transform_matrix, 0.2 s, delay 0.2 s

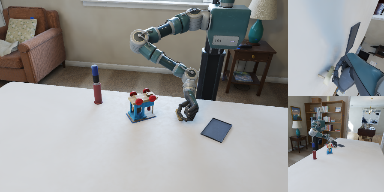R 507 -197 20, 64 -58 -51, 48 81 -33, 0, tips 18 41 106, 19 53 108, 7 45 63, -10 43 56, -22 41 51. Base. Camera 1397 -248 662, -85 -12 -51, -15 99 1
matrix: -0.605 0.480 0.635 0.507 0.031 0.811 -0.584 -0.197 -0.796 -0.334 -0.506 0.020; gripper: 0.000; thumb: 0.018 0.041 0.106; index: 0.019 0.053 0.108; middle: 0.007 0.045 0.063; ring: -0.010 0.043 0.056; little: -0.022 0.041 0.051
base: 0.000 0.000 0.000

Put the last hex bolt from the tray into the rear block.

matrix: -0.596 0.484 0.641 0.507 0.026 0.809 -0.587 -0.197 -0.802 -0.334 -0.495 0.020; thumb: 0.018 0.045 0.104; index: 0.019 0.049 0.106
